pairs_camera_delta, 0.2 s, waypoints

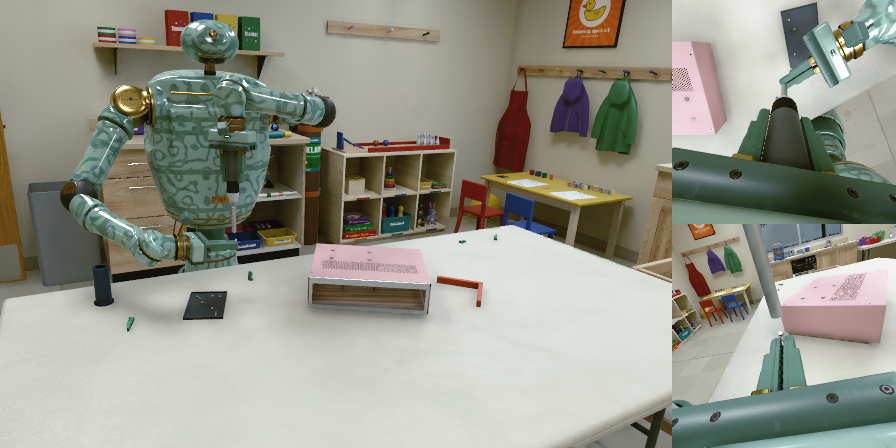R -277 56 1341, 86 -2 52, 50 27 -82, 2. L -265 -120 1291, -4 96 28, -96 -12 27, 33. Base. Camera 600, 4 -95 -30

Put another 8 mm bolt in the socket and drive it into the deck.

R: position x=+0 y=+0 z=+0 grip=+2 | L: position x=+0 y=+1 z=+2 grip=-33 | base forward=+0 left=+0 turn_left=+0.0
